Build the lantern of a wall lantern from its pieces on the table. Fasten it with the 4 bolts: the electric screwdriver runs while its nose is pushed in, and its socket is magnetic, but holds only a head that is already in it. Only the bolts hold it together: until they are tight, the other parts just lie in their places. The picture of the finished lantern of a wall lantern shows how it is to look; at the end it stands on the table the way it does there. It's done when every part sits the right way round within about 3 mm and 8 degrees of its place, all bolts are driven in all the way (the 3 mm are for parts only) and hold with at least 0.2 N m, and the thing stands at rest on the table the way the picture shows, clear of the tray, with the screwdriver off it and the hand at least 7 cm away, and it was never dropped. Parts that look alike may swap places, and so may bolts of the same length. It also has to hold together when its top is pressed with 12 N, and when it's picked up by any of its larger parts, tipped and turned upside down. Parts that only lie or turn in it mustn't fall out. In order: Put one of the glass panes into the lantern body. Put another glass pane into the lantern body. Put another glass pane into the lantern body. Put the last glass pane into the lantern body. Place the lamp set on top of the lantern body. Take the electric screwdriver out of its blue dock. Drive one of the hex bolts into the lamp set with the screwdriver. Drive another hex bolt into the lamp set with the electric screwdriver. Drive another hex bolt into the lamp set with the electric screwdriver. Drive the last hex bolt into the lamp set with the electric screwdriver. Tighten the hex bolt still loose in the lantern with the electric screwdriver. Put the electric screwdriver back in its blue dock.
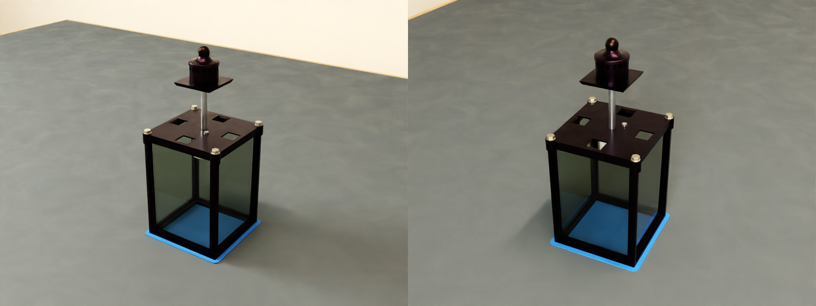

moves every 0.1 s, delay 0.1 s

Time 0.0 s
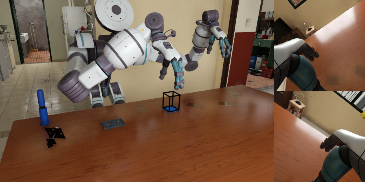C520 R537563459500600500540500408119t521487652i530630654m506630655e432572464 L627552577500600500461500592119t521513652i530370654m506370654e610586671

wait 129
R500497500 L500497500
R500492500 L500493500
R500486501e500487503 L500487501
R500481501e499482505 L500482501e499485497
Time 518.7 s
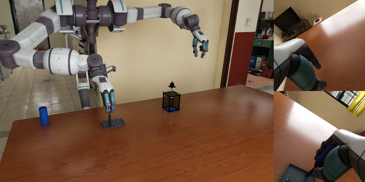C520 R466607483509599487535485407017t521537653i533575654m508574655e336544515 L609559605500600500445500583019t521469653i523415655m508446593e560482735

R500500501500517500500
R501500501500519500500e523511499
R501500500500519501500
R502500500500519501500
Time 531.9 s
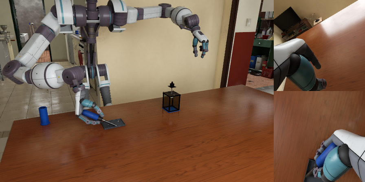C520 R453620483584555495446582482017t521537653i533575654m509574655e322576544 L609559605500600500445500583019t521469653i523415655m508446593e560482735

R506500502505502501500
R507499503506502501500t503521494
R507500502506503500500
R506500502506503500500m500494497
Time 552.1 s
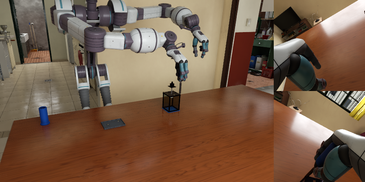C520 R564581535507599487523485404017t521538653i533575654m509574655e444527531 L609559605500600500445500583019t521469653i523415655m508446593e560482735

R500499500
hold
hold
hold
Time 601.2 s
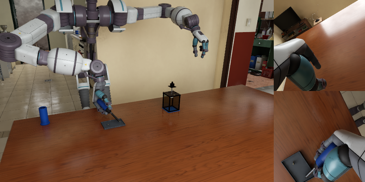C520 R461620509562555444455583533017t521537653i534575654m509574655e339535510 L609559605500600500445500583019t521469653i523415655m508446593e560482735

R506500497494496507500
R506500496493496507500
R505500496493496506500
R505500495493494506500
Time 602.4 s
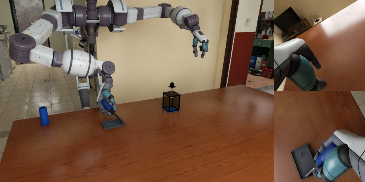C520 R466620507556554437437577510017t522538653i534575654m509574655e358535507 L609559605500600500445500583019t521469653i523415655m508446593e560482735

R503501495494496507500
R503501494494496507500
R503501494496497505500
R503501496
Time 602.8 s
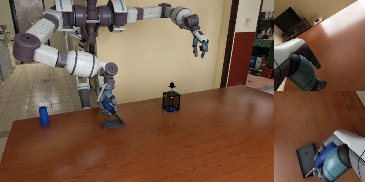C520 R468620505554552434430572500017t521537653i534575654m509574655e364535506 L609559605500600500445500583019t521469653i523415655m508446593e560482735

R502501498
R502500498
hold
R502501498
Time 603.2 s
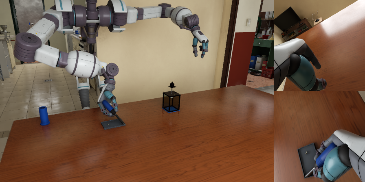C520 R468620504554552434430571499016t521538653i534575654m509574655e365534506 L609559605500600500445500583019t521469653i523415655m508446593e560482735

R502501498
hold
hold
R501501498
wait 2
R502500499503501498500
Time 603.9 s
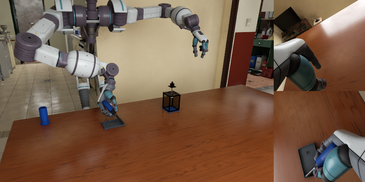C520 R468621504554552434430571499016t521538653i534575654m509574655e365534506 L609559605500600500445500583019t521469653i523415655m508446593e560482735

R502500499507504494500
R502500499510506491500
R501500499512507489500
R501500498514508487500
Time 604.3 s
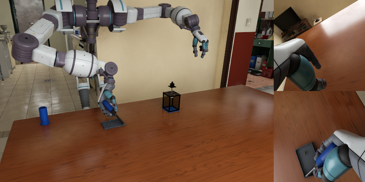C520 R468620504554554435436576510016t521538653i534575654m509574655e362535506 L609559605500600500445500583019t521469653i523415655m508446593e560482735

R501500498515508486500
R501500498514508487500
R501499498514507487500
R502499498514508487500
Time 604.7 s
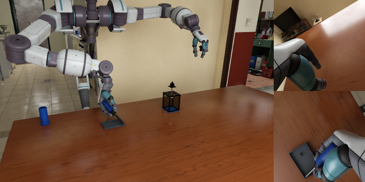C520 R468620504556555439453582531016t521538653i534575654m509574655e352537508 L609559605500600500445501583019t521469653i523415655m508446593e560482735

R501500498514508486500
R501500498514508486500
R500500499514507486500
R500500499514507487500
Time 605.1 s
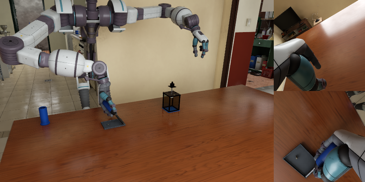C520 R468620503559556442473582551017t521538653i534575654m509574655e342539511 L609559605500600500445500583019t521469653i523415655m508446593e560482735

R500500499514507487500
R500500499514508487500
R500500499514508487500
R500501499509505491500
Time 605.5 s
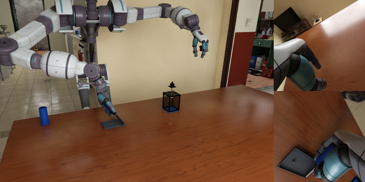C520 R468620503562556445494573568017t521537653i534575654m509574655e333541515 L609559605500600500445500583019t521469653i523415655m508446593e560482735

R500501500503500497500
R501501500496496504500
R501500500491493510500e516492490
R502500501488491513500
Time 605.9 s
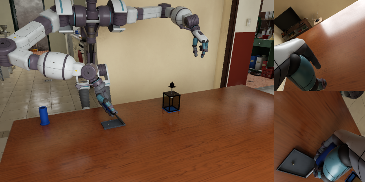C520 R468620503564555446496572569017t521537653i534575654m509573655e330542516 L609559605500600500445500583019t521469653i523415655m508446593e560482735

R502500500487491514500
R501500501488492513500
R501500501489492512500
R500499501492494509500
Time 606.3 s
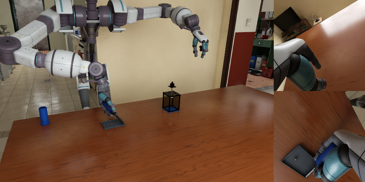C520 R468620503561556443476581554017t521537653i534575654m509573655e338539512 L609559605500600500445500583019t521469653i523415655m508446593e560482735

R498498502
R495497505499499502500
R492495507
R491493508
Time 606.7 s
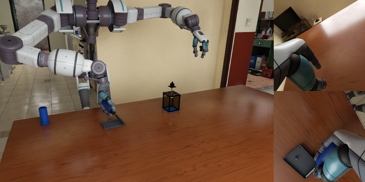C520 R467620504560556443469582548017t521538653i534575654m509574655e341538511 L609559605500600500445500583019t521469653i523415655m508446593e560482735

R492494507
R495496505
hold
hold
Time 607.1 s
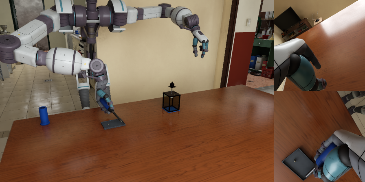C520 R464618507560556442469582548017t521538653i534575654m509574655e338537511 L609559605500600500445500583019t521469653i523415655m508446593e560482735

hold
hold
hold
hold
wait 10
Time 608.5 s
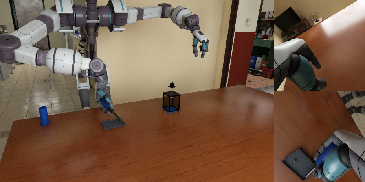C520 R464618507560556443469582548017t521538653i534575654m509574655e338537511 L609559605500600500445500583019t521469653i523415655m508446593e560482735

hold
hold
hold
hold
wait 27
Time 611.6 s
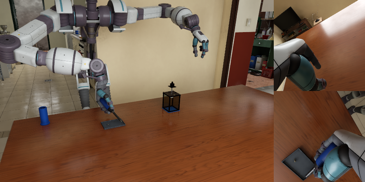C520 R464618507560556443469582548017t521538653i534575654m509574655e338537511 L609559605500600500445500583019t521469653i523415655m508446593e560482735

hold
hold
hold
hold
hold
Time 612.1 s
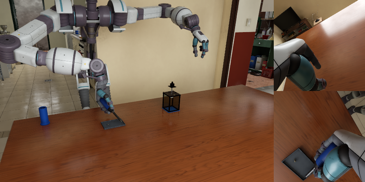C520 R464618507560556443469582548017t521538653i534575654m509574655e338537511 L609559605500600500445500583019t521469653i523415655m508446593e560482735

hold
hold
Rt504521494
hold
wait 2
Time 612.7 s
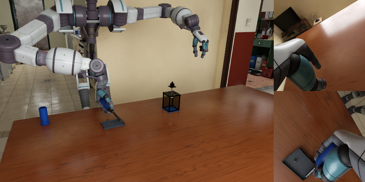C520 R464618507560556443469582548017t521538653i534575654m509574655e338537511 L609559605500600500445500583019t521469653i523415655m508446593e560482735

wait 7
Rt503521493
hold
hold
hold
hold
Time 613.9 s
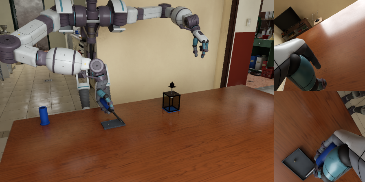C520 R464618507560556443469582548016t521538653i534575654m509574655e338537511 L609559605500600500445500583019t521469653i523415655m508446593e560482735

hold
hold
hold
hold
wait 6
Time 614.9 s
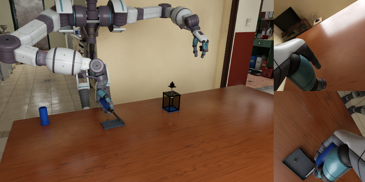C520 R464618507560556443469582548016t521538653i534575654m509574655e338537511 L609559605500600500445500583019t521469653i523415655m508446593e560482735

hold
hold
hold
hold
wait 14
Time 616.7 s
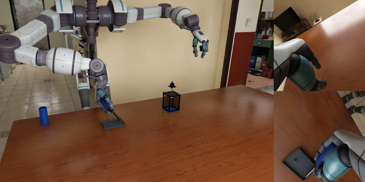C520 R464618507560556443469582548016t521538653i534575654m509574655e338537511 L609559605500600500445500583019t521469653i523415655m508446593e560482735

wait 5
R500498500
R499495500
R501491502501501500500
R504488504502502500500
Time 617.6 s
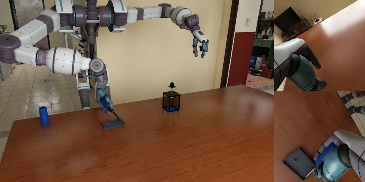C520 R464617507560556443469582548016t521538653i534575654m509574655e338537511 L609559605500600500445500583019t521469653i523415655m508446593e560482735

R511484506505505501500
R518480508508510501500
R530475510512514501500t502520494
R541474513516517501500
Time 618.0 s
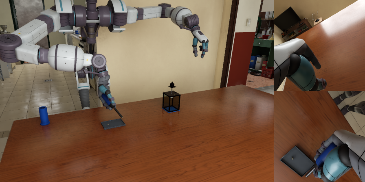C520 R468611509555560442472579555016t521538653i534575654m509574655e342536510 L609559605500600500445500583019t521469653i523415655m508446593e560482735

R548473514518520501500
R550474514519521501500e556500494
R550474513519521501500
R551474511519521501500
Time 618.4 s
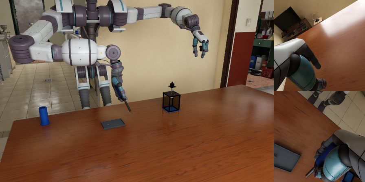C520 R484602515539574445489563577017t521538653i534575654m509574655e362536507 L609559605500600500445500583019t521469653i523415655m508446593e560482735

R551476511520521501500
R551476509520521501500
R551476508519521500500
R551476507519522500500t503521494e544501507
